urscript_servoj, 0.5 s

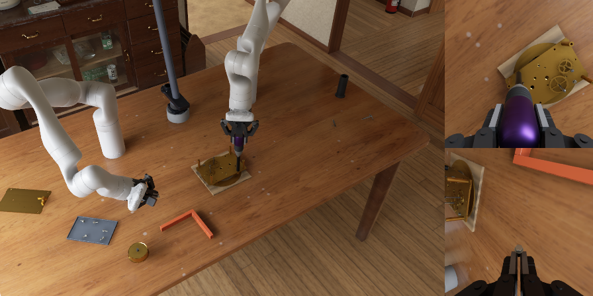R joints -51 54 -43 104 -2 54 38, 422 -318 83, -17 63 -76, 30 -70 -65, 3. L joints 16 35 -37 86 22 66 -21, 443 26 195, 0 0 -100, -58 -81 0, 33. Camera 1343 -610 1194, -61 39 -69, 53 85 0
servoj([-0.8838, 0.9369, -0.7422, 1.8170, -0.0338, 0.9454, 0.6568]) # right
rq_move(247) # right
servoj([0.2812, 0.6167, -0.6397, 1.5086, 0.3878, 1.1505, -0.3691]) # left
rq_move(155) # left

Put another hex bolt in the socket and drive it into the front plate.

servoj([-0.9079, 1.1519, -0.9625, 1.7700, 0.1044, 0.9784, 1.1359]) # right
rq_move(255) # right
servoj([0.2772, 0.6221, -0.6377, 1.5325, 0.3921, 1.1187, -0.3726]) # left
rq_move(255) # left
